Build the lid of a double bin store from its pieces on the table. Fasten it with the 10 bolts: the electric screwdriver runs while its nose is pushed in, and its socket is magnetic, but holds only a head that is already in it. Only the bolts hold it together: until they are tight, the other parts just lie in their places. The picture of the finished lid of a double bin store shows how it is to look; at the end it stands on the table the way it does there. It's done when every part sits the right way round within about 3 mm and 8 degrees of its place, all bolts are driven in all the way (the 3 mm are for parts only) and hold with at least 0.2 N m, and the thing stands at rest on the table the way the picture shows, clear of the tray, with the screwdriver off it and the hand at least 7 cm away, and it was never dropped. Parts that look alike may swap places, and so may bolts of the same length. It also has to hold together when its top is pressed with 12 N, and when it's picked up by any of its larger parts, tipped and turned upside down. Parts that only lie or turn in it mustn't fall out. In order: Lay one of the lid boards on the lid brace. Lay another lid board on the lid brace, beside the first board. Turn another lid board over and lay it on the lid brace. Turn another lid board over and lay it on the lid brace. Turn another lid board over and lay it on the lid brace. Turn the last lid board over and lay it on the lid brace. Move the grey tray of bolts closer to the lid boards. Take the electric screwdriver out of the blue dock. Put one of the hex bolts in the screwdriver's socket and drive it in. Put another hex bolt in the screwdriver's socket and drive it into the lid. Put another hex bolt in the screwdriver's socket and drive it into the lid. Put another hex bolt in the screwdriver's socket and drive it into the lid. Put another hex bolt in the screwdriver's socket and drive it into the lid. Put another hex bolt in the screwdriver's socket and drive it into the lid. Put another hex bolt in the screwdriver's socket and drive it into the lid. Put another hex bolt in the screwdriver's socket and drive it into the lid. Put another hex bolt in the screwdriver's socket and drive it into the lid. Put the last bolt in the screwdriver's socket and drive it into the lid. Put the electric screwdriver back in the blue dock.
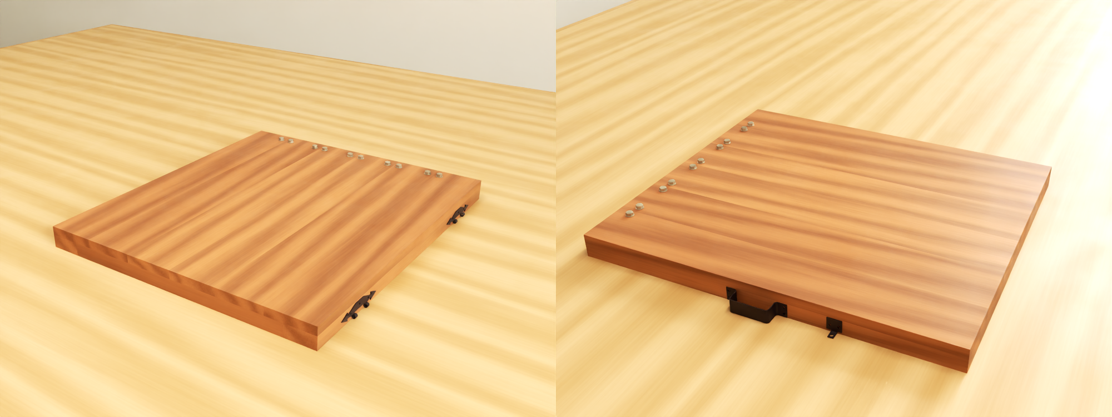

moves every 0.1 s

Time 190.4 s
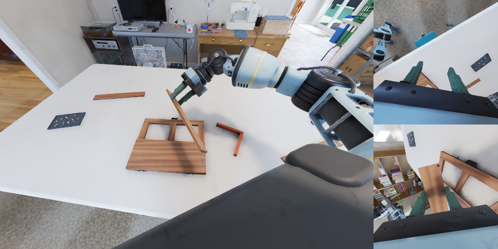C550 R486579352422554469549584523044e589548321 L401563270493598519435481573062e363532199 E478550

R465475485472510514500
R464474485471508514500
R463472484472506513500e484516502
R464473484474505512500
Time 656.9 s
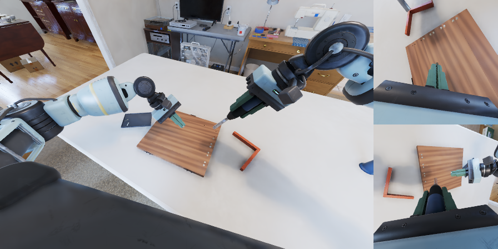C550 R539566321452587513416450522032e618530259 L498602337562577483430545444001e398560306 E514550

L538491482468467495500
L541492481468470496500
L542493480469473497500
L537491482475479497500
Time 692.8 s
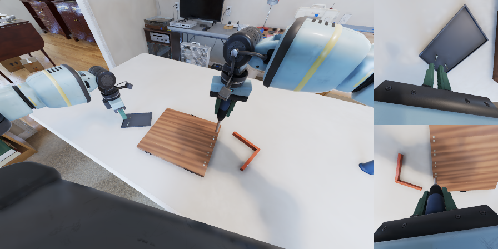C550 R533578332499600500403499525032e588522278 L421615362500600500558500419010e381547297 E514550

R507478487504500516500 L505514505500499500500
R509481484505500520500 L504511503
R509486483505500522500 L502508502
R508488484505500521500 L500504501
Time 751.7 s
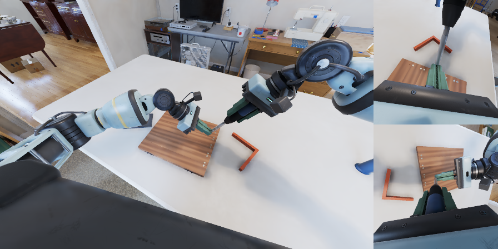C550 R538571321452587513416450522032e618536260 L523598324577561480475500403001e410573307 E514550

R498499499
R498500501
R498501501
R498502501 L501499500
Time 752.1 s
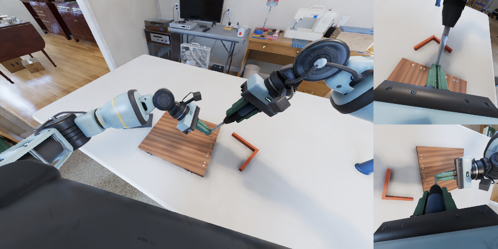C550 R537572321452587513416451522032e618535260 L523598325577561480475500403001e410573307 E514550

R497504500
R497504500
hold
R497503500
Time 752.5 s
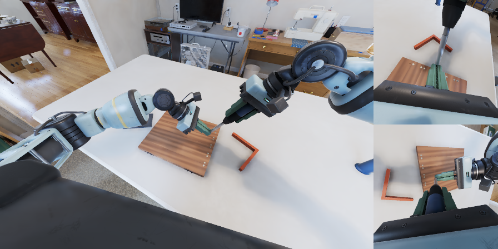C550 R537572321452587513416451522032e617536261 L523598325576562480475500403001e410573307 E514550

hold
hold
hold
R500500499
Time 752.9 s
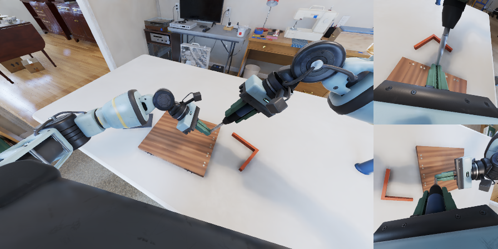C550 R536572321452587513416451522032e617536261 L523598325576562480475500403001e410573307 E514550

R501498499
R501497499
R501498499
R501499500
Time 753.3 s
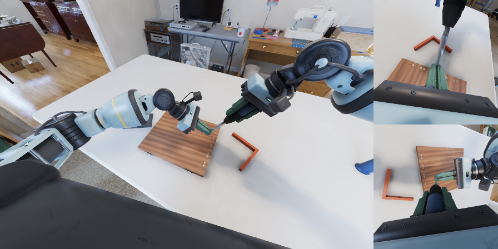C550 R537571321452587513416450522032e618535260 L523598324577561480475500403001e410573307 E514550

hold
R500499500
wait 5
R500499499
R501497499
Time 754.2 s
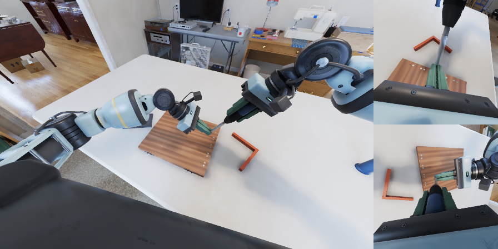C550 R537571321452587513416450522032e618535260 L523597324577561480475500403001e410573307 E514550

hold
hold
R501498500
hold
hold
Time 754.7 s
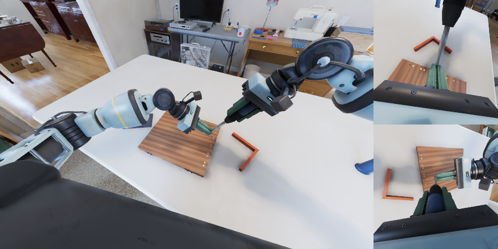C550 R538571321452587513416450522032e618535260 L524597324577561480475500403001e410573307 E514550

hold
hold
hold
R500500500
R499501500
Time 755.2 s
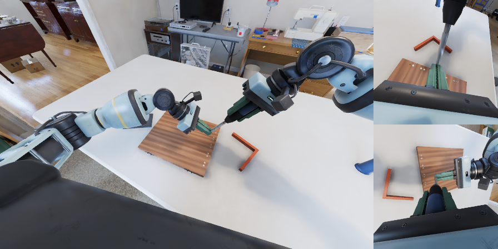C550 R538571321452587513416450522032e618535260 L523598325577561480475500403001e410573307 E514550

R499502500
R499501500
hold
hold
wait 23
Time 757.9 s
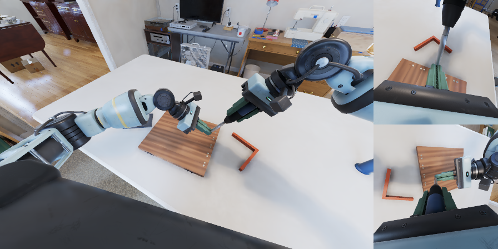C550 R537571321452587513416450522032e618536260 L523598324577561480475500403001e410573307 E514550

L500501500500500500514
L500501500500500500508
hold
hold
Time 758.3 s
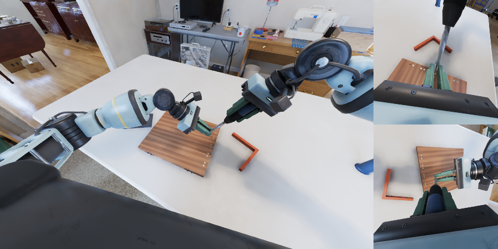C550 R537571321452587513416450522032e618536260 L523598325577561480475500403009e410573307 E514550

hold
hold
L499499500
L494494502
L487489504
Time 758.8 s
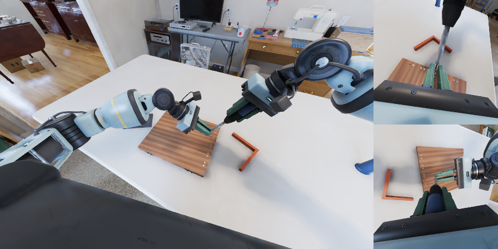C550 R537571321452587513416450522032e618536260 L522597325577561480475500403009e409573307 E514550

L486488504
R500499500 L488491504
R501499505500500498500 L491502506
R502500513499500496500 L495513510
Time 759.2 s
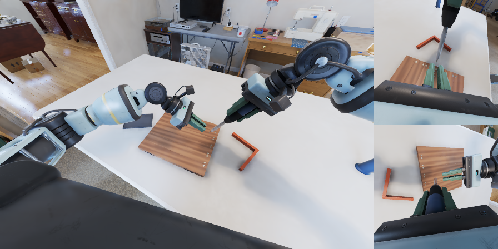C550 R537571322453587513416451522032e617535261 L517594327577561480475500403009e405571306 E514550

R501507523497500489500 L498525515
R499514531495500482500 L501533517
R498518534495500478500e452484534 L508533511
R499517534495500477500 L515529504500499501500
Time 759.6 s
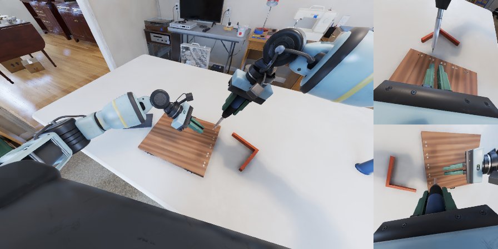C550 R538576334475597506407474525032e602530272 L518606333577561480474500403009e410576305 E514550

R500516531496500479500 L516520499e515506502
R499515528497500483500 L513511498
R500515518498500490500 L507505498
R500514508499500496500 L502502499500500500500
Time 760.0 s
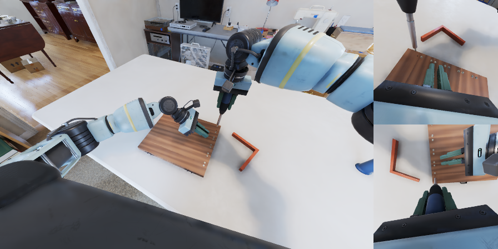C550 R537583345499600500403499525032e582529282 L524612332576561480475500403009e415578305 E514550

R501508503
hold
hold
hold
hold
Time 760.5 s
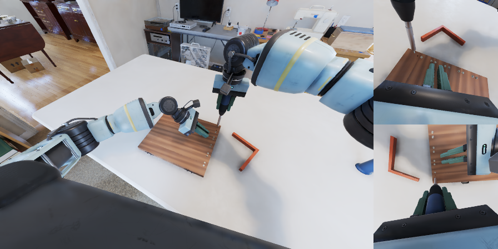C550 R538586346500600500403500525032e581530282 L524612332576561480475500403009e414578305 E514550

hold
hold
hold
hold
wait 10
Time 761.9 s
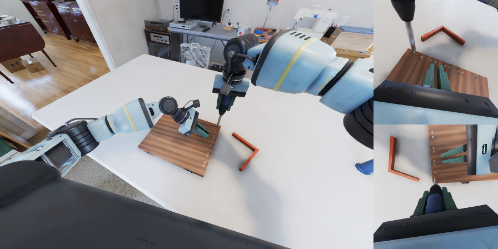C550 R538586346500600500403500525032e581530282 L524612332576561480475500403009e414578305 E514550

R500500499
R499502496
R498504494
R498505495
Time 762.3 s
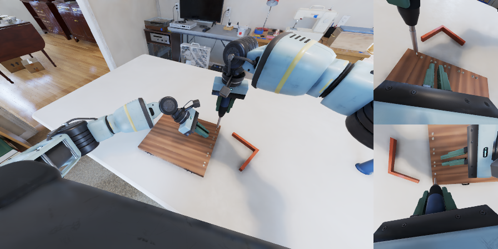C550 R537587344500600500403500525032e582531282 L524612332576561480475500403009e414578305 E514550

R500505498
R500504499
hold
R499500500
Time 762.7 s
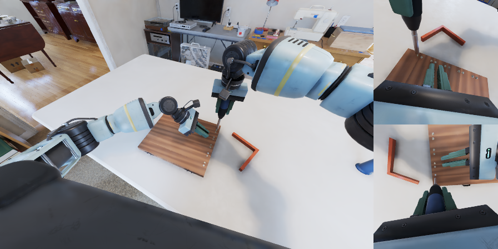C550 R537589344500600500403500525032e583531282 L524612332576561480475500403009e414578305 E514550

R499500500
R501500499
R502499499
R500499501
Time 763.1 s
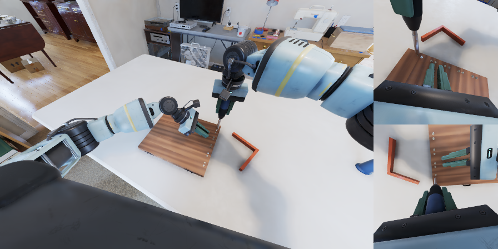C550 R537589344499600500403499525032e583532282 L524612332576561480475500403009e414578305 E514550

R498499502
R498499500
R500499498
R502499500
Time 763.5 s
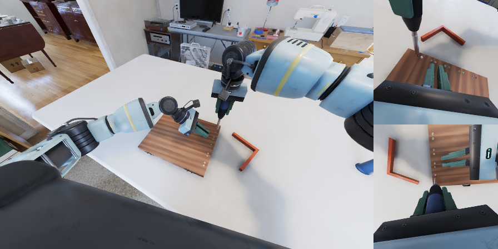C550 R537589344500600500403500525032e583532282 L524612332576561480475500403009e414578305 E514550

R501499502
R498500501
R497500499
R499500499
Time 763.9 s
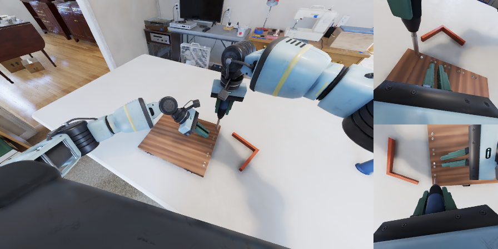C550 R536589344500600500403500525032e582532282 L524612332576561480475500403009e414578305 E514550

R501500499
R501500500
hold
R500500500
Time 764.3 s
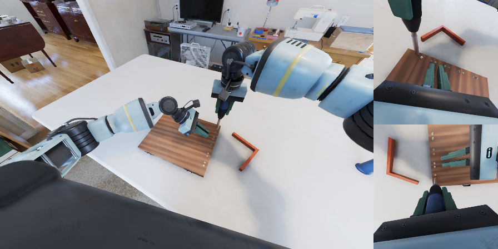C550 R537589344500600500403500525032e583532282 L524612332576561480475500403009e414578305 E514550

R500500500
hold
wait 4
L500501500
R500502500 L499506500
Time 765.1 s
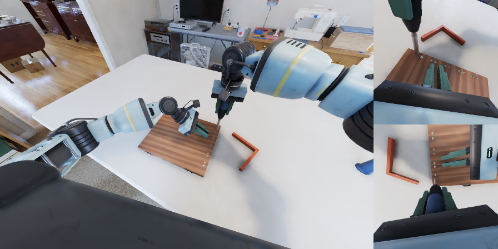C550 R537590344500600500403500525032e583532282 L524613333576561480475500403009e414579305 E514550

R500505500 L499511500
R500506500 L500511499
R500505500 L501509499
R499506501 L500507500
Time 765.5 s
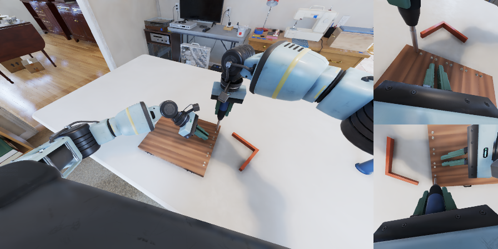C550 R537592344500600500403500525032e583533282 L524617332576561480475500403009e415581304 E514550

R499508501 L500505501
hold
hold
R500505500
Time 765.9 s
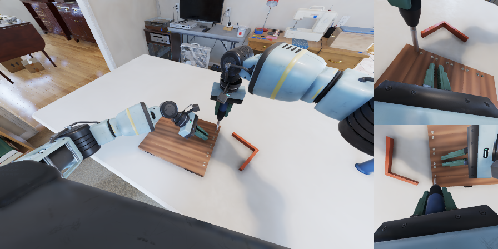C550 R537592345500600500403500525032e582533283 L524618333577561480475500403009e415581304 E514550

hold
hold
hold
hold
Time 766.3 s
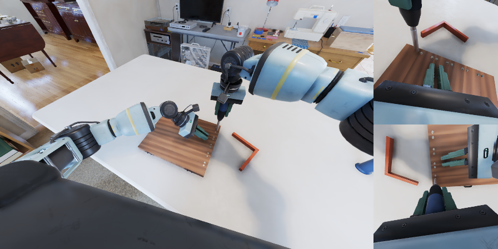C550 R537592344500600500403500525032e582533283 L524618333577561480475500403009e415581304 E514550

R500506500
hold
hold
hold
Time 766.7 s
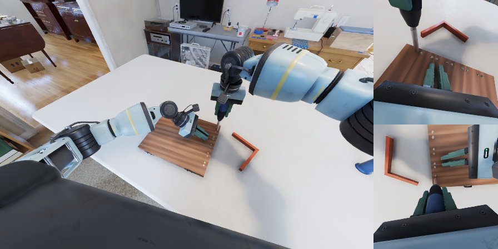C550 R537592344500600500403500525032e583534282 L524618333577561480475500403009e415581304 E514550

hold
hold
hold
hold
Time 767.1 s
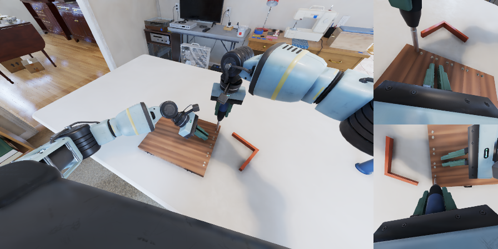C550 R537592344500600500403500525032e583534282 L524618333577561480475500403009e415581304 E514550

hold
R500506500
hold
hold
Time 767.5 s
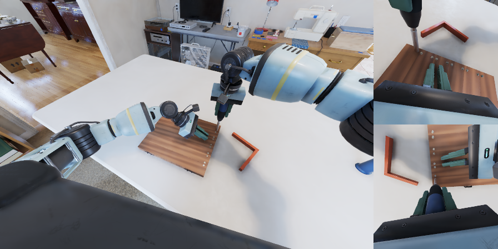C550 R537593344500600500403500525032e583534282 L524618333577561480475500403009e415581304 E514550

R500505500500500500500
hold
hold
hold
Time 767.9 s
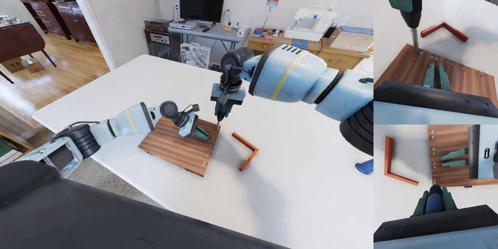C550 R537593344500600500403500525032e583534282 L524618333577561480475500403009e415581304 E514550

R500506500
hold
hold
hold
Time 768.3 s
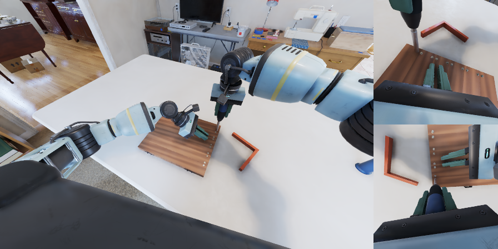C550 R537593344500600500403500525032e583534282 L524618333577561480475500403009e415581304 E514550

R500505501
hold
hold
hold
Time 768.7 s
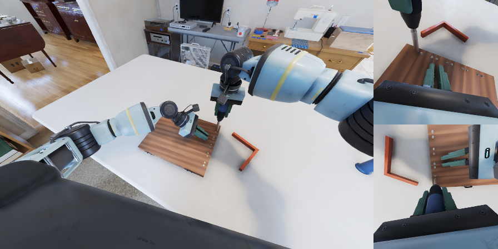C550 R537593344500600500403500525032e582534283 L524618333577561480475500403009e415581304 E514550

hold
hold
hold
hold
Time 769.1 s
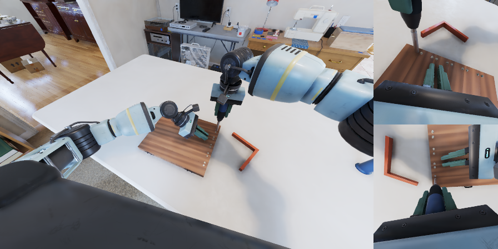C550 R537593344500600500403500525032e582534283 L524618333577561480475500403009e415581304 E514550

hold
hold
hold
hold
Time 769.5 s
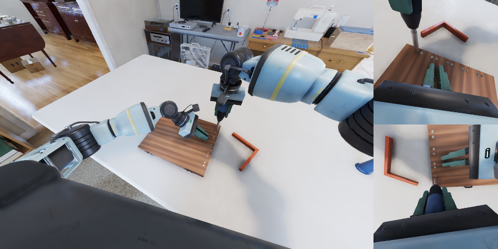C550 R537593344500600500403500525032e582534283 L524618333577561480475500403009e415581304 E514550

hold
hold
hold
hold
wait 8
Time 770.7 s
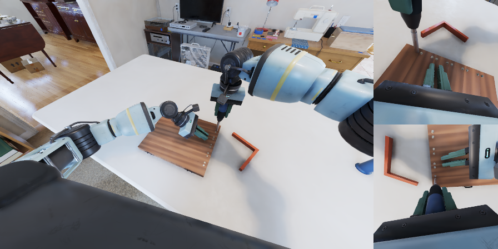C550 R537593344500600500403500525032e582534283 L524618333577561480475500403009e415581304 E514550

R500499500
R500492500
R500487501
R500480501 L499502499
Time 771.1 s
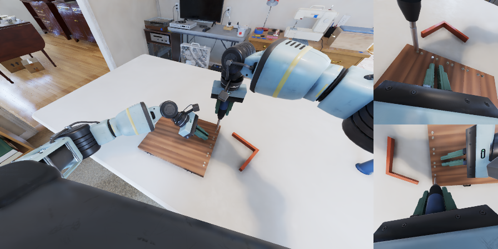C550 R537589344500600500403500525032e583532282 L524617333577561480475500403009e415581304 E514550

R500483500 L493498500
R500487500 L485492502500500501540
R499492501 L475483504501500501540
L467476502503501503540
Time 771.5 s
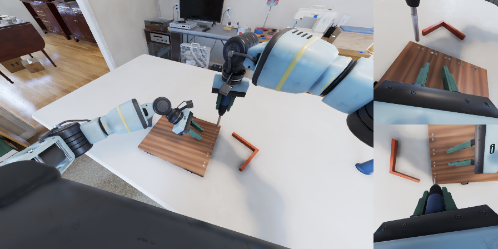C550 R536584345500600500403500525032e582530282 L515612333576563481475501403039e410579303 E514550

L461473498506502506530
L459471494509503509500e465470497
L457472492511503512500
L456474492513504514500
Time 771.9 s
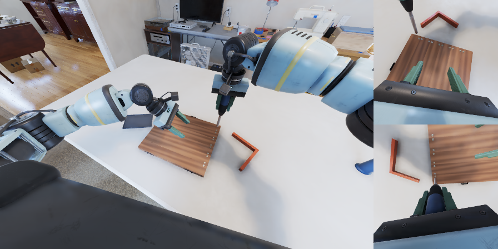C550 R537585345500600500403500525032e582530282 L497600331565575489470511405062e395567302 E514550

L456475492513505516500
L456474493513506517500
L454473493514506518500
L454472492513507518500
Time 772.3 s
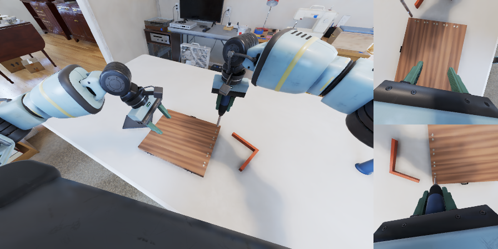C550 R537585345500600500403500525032e582530282 L477589328543590502458522412062e384555299 E514550

L455471491512507518500
L455471491511507519500
L455471491509506518500e485476489
L455471492508506516500
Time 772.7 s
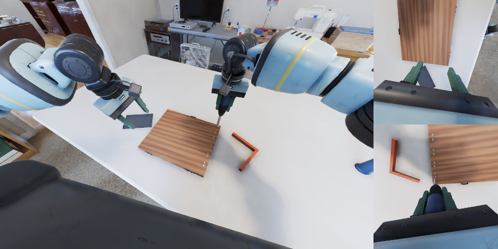C550 R537585345500600500403500525032e582530282 L457576325519597514445523420062e377545294 E514550

L459474492506505514500
R500500499 L465478493504504511500
L475483495503503507500
L484489496501502505500
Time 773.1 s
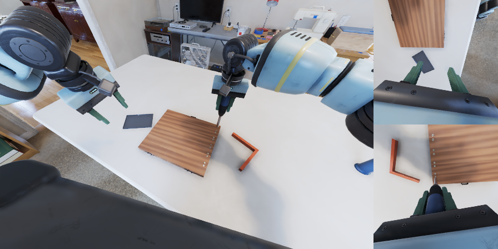C550 R537585345500600500403500525032e582530282 L444568322507598520437520425062e371540288 E514550

L492494498
L497498500500500501500
hold
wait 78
E496500
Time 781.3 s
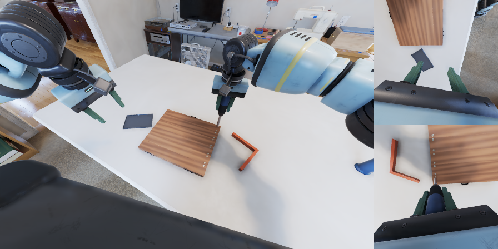C550 R537585345500600500403500525032e582530282 L442567322505598520437519425062e370539288 E514550

E477500
E447500
E413500
E386500
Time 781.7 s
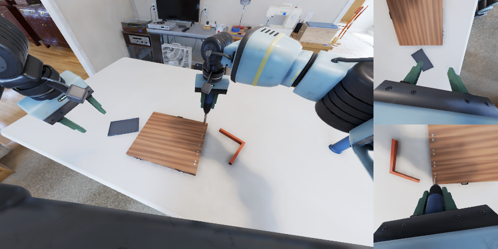C550 R515585350500600500400500507032e572530296 L427567310502598521451519415062e363539263 E504550

E372500
E375500
E394500
E427500
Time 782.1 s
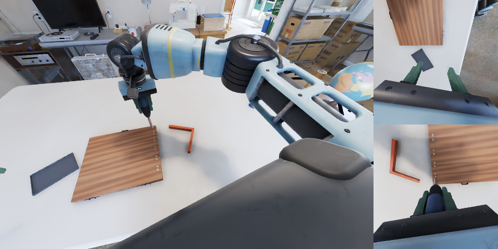C550 R453585341500600500411500455032e529530324 L398567262491598518502519402062e366539189 E473550

hold
hold
hold
hold
